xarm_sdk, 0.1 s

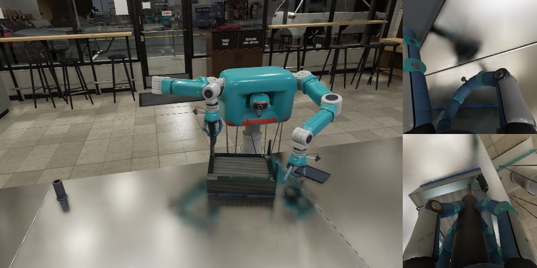R 352 -329 219, 1 3 -100, -25 97 2, 25, tips 0 -19 122, 18 0 122, 0 20 122, -19 0 122. L 528 34 36, 2 -4 -100, 87 49 0, 0, tips 0 5 111, 89 0 115, 0 -5 111, -89 0 115. Base. Camera 1484 -544 793, -89 12 -45, 15 99 -3
right.set_servo_cartesian([352.4, -329.2, 218.6, 178.7, 1.0, -165.4])
right.set_gripper_position(170)
right.move_thumb(0.0, -19.1, 122.2)
right.move_index(18.4, 0.0, 122.0)
right.move_middle(0.0, 19.5, 122.1)
right.move_ring(-19.3, 0.0, 121.9)
left.set_servo_cartesian([527.9, 34.2, 35.6, -180.0, 2.3, 119.6])
left.set_gripper_position(0)
left.move_thumb(0.0, 4.9, 110.5)
left.move_index(88.5, 0.0, 115.1)
left.move_middle(0.0, -5.1, 110.7)
left.move_ring(-88.5, 0.0, 115.1)
base.move(0.0, 0.0, 0.0)

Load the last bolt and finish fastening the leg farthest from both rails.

right.set_servo_cartesian([351.8, -329.5, 212.1, 178.5, 0.6, -165.4])
right.set_gripper_position(69)
right.move_thumb(0.0, 5.9, 106.3)
right.move_index(-15.6, 2.0, 98.0)
right.move_middle(2.0, -15.5, 97.1)
right.move_ring(15.7, 2.0, 95.9)
left.set_servo_cartesian([528.4, 34.7, 39.8, -180.2, 4.8, 111.0])
left.move_thumb(0.0, 2.9, 109.0)
left.move_index(88.1, 0.0, 115.1)
left.move_middle(0.0, -0.3, 107.5)
left.move_ring(-88.2, 0.0, 115.1)
base.move(0.1, 0.0, 0.0)
